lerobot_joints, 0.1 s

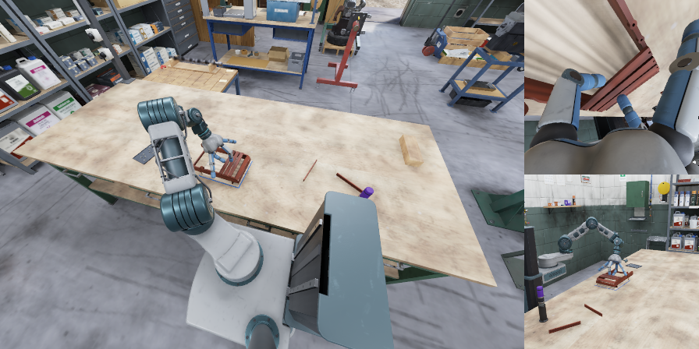R joints 22 33 48 86 43 57 94, 294 -441 84, -48 3 -88, -87 6 48, 35, tips 0 -27 158, 124 0 138, 0 27 158, -124 0 138. Torso joints 575. Base. Head -75 54. Camera -41 92 778, 15 -57 -81, -97 -26 0
{"j1.pos": 22.3, "j2.pos": 32.8, "j3.pos": 48.5, "j4.pos": 86.1, "j5.pos": 43.3, "j6.pos": 56.5, "j7.pos": 94.4, "grip.pos": 22, "thumb_x.pos": 0.0, "thumb_y.pos": -27.1, "thumb_z.pos": 157.5, "index_x.pos": 123.8, "index_y.pos": 0.0, "index_z.pos": 138.1, "middle_x.pos": 0.0, "middle_y.pos": 27.3, "middle_z.pos": 157.7, "ring_x.pos": -124.0, "ring_y.pos": 0.0, "ring_z.pos": 138.2, "t1.pos": 575.1, "forward.pos": 0.0, "left.pos": 0.0, "turn_left.pos": 0.0, "pan.pos": -75.0, "tilt.pos": 54.0}

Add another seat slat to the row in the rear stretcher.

{"j1.pos": 21.9, "j2.pos": 34.0, "j3.pos": 47.3, "j4.pos": 86.8, "j5.pos": 41.9, "j6.pos": 56.4, "j7.pos": 94.7, "grip.pos": 22, "thumb_x.pos": 0.0, "thumb_y.pos": -27.2, "thumb_z.pos": 157.5, "index_x.pos": 123.0, "index_y.pos": 0.0, "index_z.pos": 138.5, "middle_x.pos": 0.0, "middle_y.pos": 27.7, "middle_z.pos": 157.7, "ring_x.pos": -123.3, "ring_y.pos": 0.0, "ring_z.pos": 138.6, "t1.pos": 575.2, "forward.pos": -0.3, "left.pos": 0.0, "turn_left.pos": 0.0, "pan.pos": -75.0, "tilt.pos": 54.0}
